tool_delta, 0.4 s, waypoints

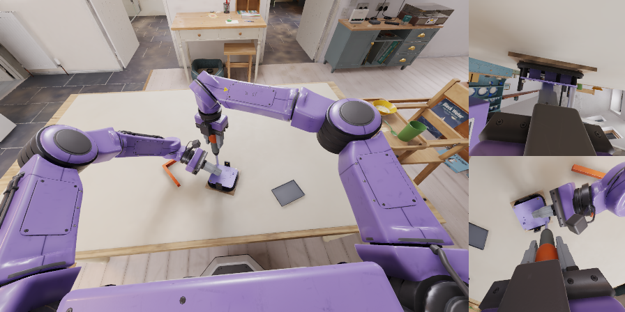R -72 464 409, 0 100 1, -91 -1 42, 37. L -68 603 364, 85 46 -24, 28 0 96, 0. Base. Camera 653, 0 80 60, 100 0 0

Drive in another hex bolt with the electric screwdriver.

R499501507500501500463 L504501501500501500500 B500500500
